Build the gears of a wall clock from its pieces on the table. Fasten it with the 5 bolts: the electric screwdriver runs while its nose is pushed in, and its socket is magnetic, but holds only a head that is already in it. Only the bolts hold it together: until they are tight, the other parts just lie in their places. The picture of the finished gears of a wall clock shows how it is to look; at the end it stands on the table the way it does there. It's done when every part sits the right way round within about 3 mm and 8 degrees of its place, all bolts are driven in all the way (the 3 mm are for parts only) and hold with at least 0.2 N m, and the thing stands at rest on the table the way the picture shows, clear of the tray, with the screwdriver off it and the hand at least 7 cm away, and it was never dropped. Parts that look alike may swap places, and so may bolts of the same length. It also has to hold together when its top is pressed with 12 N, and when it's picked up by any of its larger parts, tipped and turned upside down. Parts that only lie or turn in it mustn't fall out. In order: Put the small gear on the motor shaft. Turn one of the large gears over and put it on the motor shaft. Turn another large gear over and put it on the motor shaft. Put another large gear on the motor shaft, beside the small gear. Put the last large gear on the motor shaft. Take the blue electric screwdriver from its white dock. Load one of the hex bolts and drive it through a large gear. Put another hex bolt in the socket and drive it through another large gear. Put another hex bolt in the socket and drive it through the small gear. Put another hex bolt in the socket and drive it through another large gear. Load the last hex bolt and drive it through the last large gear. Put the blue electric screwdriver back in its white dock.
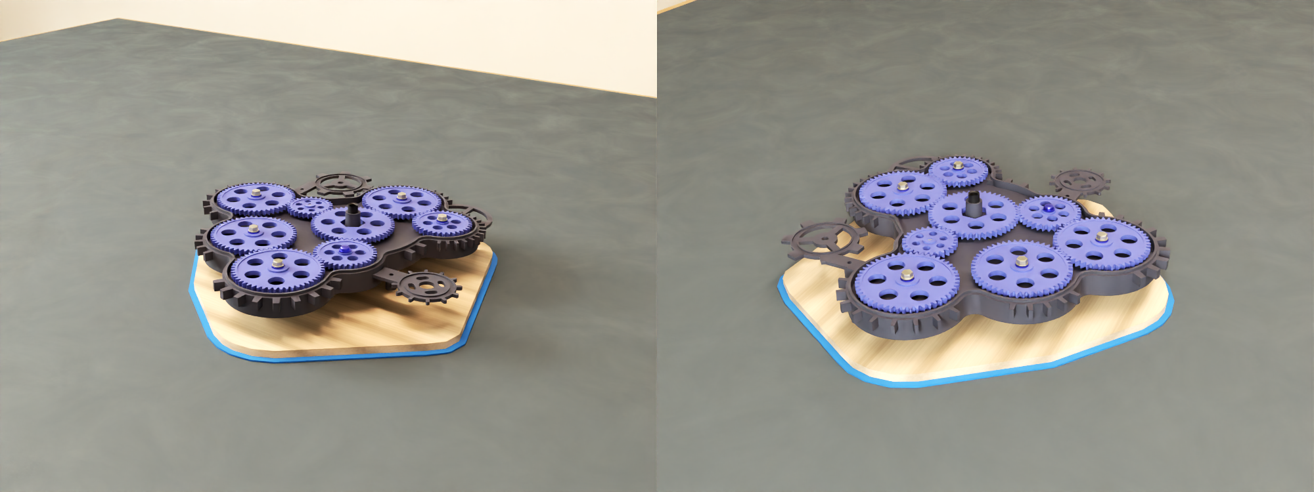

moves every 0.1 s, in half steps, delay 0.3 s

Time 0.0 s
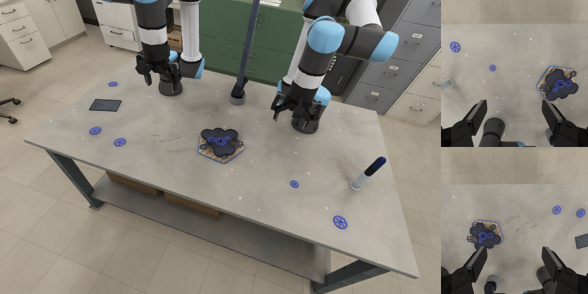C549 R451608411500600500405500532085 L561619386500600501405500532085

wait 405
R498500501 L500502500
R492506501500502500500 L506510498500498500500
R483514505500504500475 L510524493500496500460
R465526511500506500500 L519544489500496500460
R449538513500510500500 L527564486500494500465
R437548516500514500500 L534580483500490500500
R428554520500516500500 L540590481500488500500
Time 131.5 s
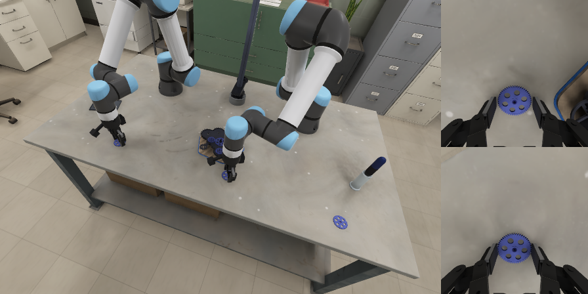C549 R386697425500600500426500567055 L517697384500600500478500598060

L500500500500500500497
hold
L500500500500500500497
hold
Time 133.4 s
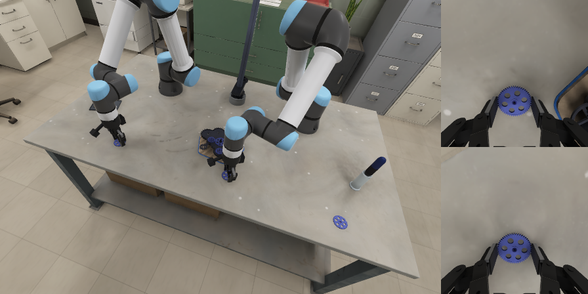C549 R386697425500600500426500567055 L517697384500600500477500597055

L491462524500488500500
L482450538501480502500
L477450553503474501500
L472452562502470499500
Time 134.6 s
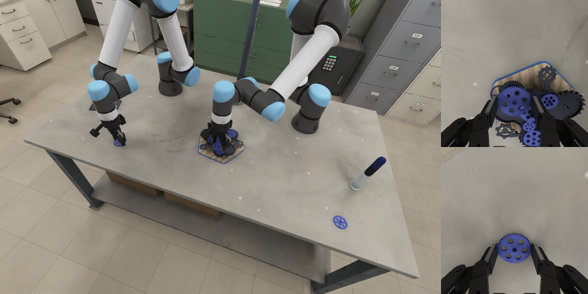C549 R386697425500600500426500567055 L504680413500600500431501573055

L470500567503466501500
L474504561500470500500
L477510552500474500500
L484514538501482502500
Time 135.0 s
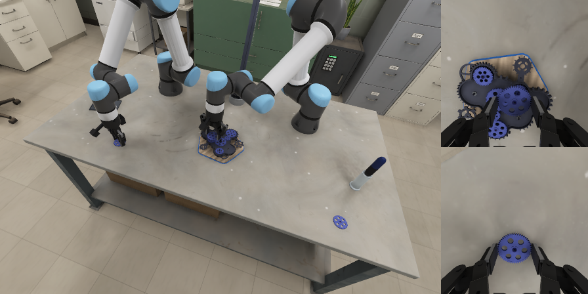C549 R386697425500600500426500567055 L497679429500600500414500552055

L491516524503488501500
L496516511
L499514503
hold
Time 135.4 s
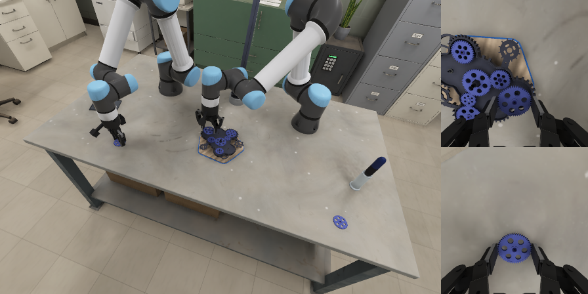C549 R386697425500600500426500567055 L493682439500600500406500535055

hold
hold
hold
hold
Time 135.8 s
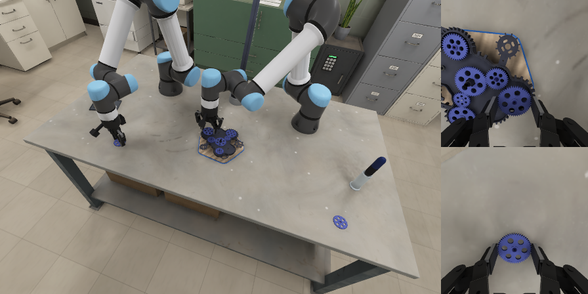C549 R386697425500600500426500567055 L492684440500600500406500535055

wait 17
L500502500
L500504500
L500508500
L500510500498500501500
L500512500
L500510500
L500508500
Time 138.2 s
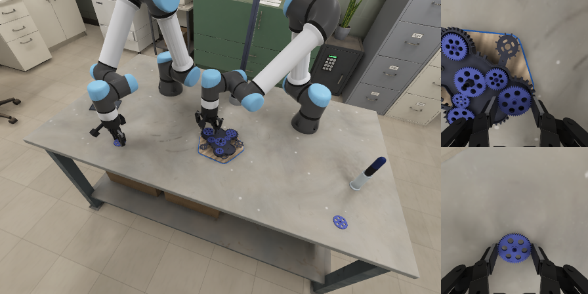C549 R386697425500600500426500567055 L492685440500600500406500535055

hold
L500502500
L497502499
L499502498
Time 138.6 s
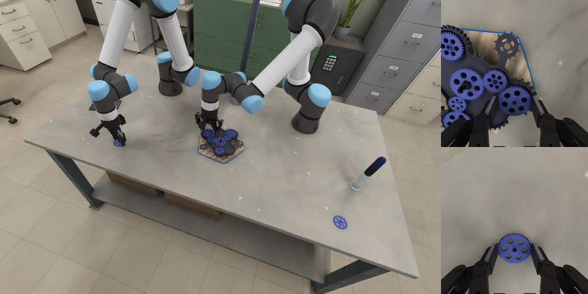C549 R386697425500600500426500567055 L492687440500600500406500535055

L503502501
hold
L498502501
hold
